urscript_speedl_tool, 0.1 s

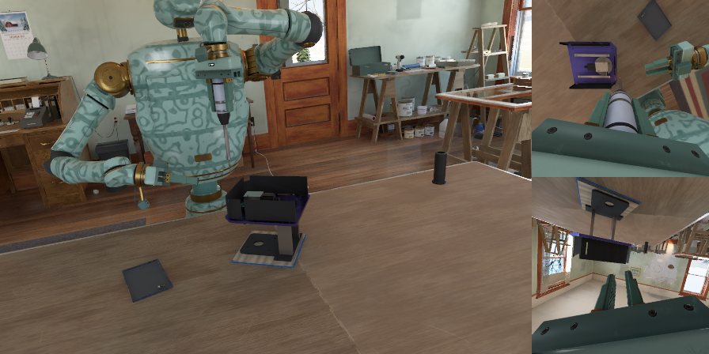R -233 345 974, 98 22 1, -10 37 92, 18. L -126 148 965, -2 100 0, -87 -1 49, 36. Base. Camera 537, -3 34 94, 100 9 0

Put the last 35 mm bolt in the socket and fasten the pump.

speedl(in_tool([0.069, -0.058, -0.020, -0.31, 0.35, -1.14]), a=5) # right
rq_move(214) # right
speedl(in_tool([-0.007, -0.184, 0.005, 0.00, 0.00, 0.00]), a=5) # left
rq_move(194) # left
set_base([0.000, 0.000, 0.00])
